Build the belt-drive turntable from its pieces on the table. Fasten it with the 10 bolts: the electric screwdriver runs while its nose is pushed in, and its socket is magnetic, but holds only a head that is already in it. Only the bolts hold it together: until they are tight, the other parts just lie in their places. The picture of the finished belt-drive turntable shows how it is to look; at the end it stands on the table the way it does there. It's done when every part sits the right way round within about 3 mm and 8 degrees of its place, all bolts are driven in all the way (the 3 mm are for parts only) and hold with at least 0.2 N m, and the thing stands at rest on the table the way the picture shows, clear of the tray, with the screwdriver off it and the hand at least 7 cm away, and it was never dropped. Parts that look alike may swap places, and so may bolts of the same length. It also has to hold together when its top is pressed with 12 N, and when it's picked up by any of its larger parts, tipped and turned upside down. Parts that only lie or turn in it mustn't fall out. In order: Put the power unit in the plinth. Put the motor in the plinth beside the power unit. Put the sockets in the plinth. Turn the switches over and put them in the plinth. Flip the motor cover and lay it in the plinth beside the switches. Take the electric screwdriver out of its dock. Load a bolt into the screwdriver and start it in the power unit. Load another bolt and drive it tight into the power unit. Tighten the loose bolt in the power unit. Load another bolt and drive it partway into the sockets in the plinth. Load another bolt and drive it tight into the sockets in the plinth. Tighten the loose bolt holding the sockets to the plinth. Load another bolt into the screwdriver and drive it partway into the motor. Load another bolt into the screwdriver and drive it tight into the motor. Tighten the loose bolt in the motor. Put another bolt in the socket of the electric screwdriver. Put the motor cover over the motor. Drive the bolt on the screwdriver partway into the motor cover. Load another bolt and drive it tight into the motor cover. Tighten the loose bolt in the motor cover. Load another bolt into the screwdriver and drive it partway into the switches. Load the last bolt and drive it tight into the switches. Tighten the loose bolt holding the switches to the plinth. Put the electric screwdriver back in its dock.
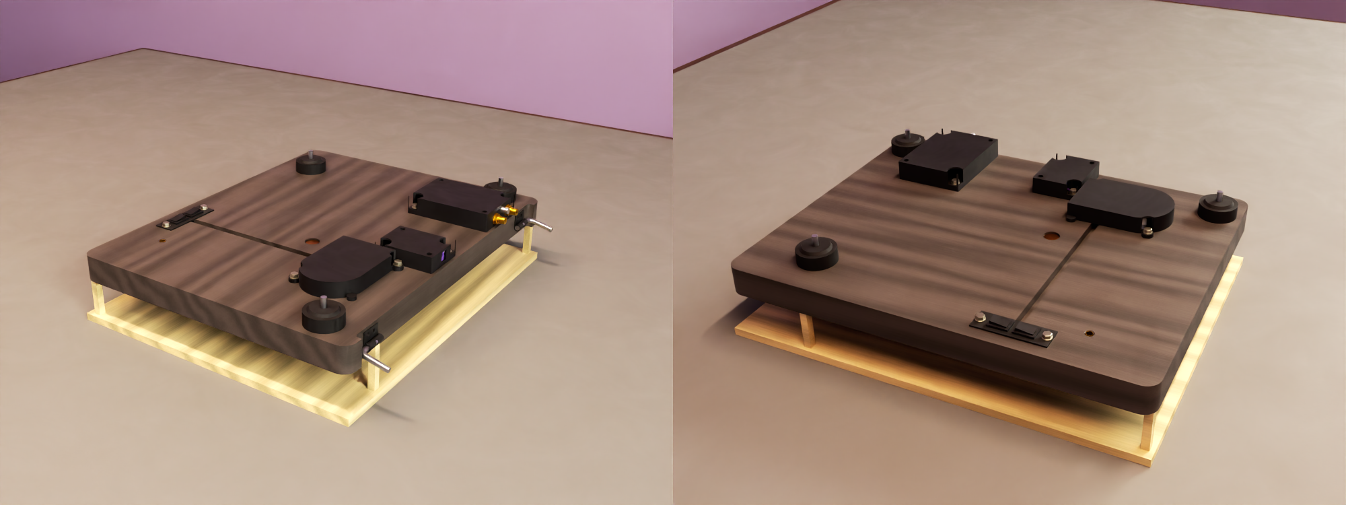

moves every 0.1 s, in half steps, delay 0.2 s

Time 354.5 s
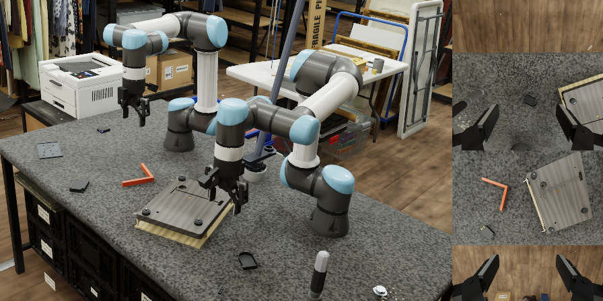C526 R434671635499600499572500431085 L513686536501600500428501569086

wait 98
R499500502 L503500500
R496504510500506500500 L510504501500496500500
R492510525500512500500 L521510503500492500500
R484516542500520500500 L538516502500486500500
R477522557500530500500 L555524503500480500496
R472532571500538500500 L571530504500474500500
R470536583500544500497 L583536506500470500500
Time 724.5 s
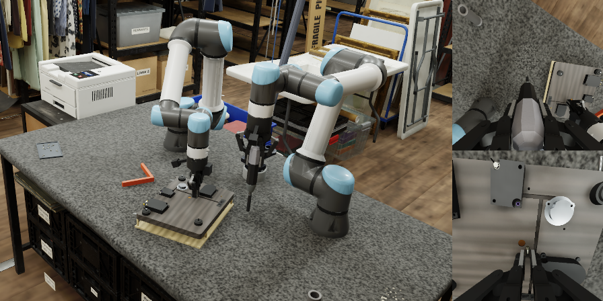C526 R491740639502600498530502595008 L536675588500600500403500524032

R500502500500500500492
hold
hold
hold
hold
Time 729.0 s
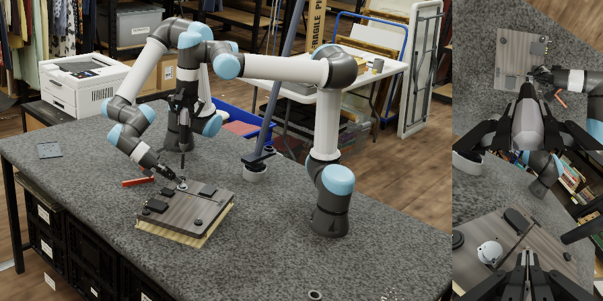C526 R475731643585548480509448415002 L477671642499600499403500524032

R492498501544518465500 L500502500
R498498499534512471500 L500502500
R504498498523508480500
R507498498511504491500
R508500499
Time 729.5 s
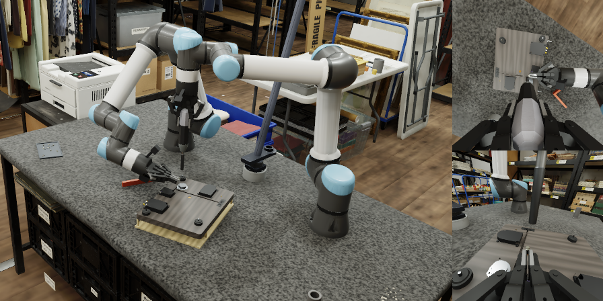C526 R472730643594525477478493403002 L477672642499600500403499524032

R508500499501500498500
R507500498
hold
L500498500
hold
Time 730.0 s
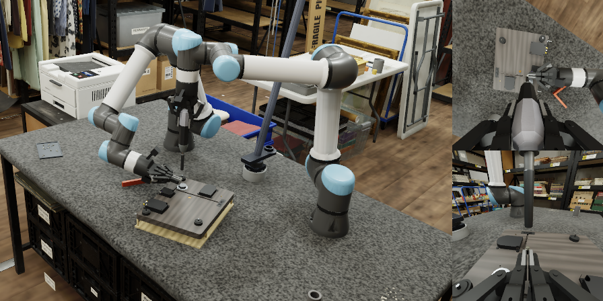C526 R474730643595522477476499403002 L477672642499600500403499524032

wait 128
L500498500
L500508500
L499522502
L499528502
L500524503
L502518501
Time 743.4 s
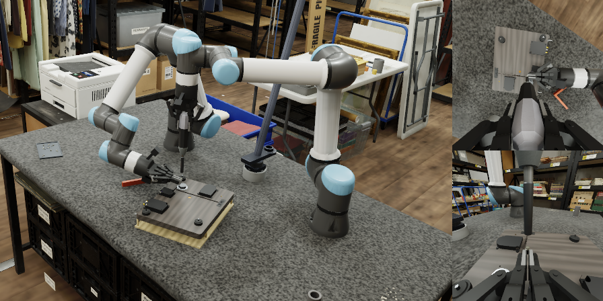C526 R474730643595522477476499403002 L477675643500600500403500524032

L500512500
R500498500 L500506500
L500502500
L500500500
L500502500
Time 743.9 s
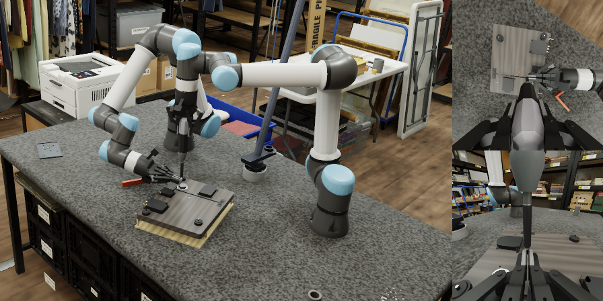C526 R474730643595522477476499403002 L477680643499600500403500524032

hold
L500500500
L501500498
hold
L501500498
